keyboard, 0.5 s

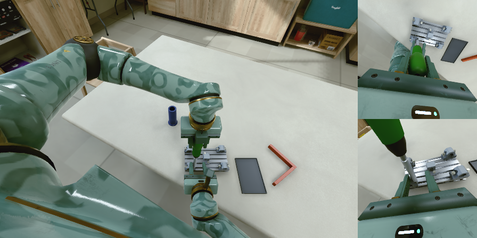R 73 658 277, 0 46 89, 100 0 0, 39. L 62 506 288, 1 100 0, 100 -1 0, 36. Base. Camera 718, 0 79 61, 100 0 0

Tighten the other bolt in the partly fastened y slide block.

L> a5 r52 w1 x10
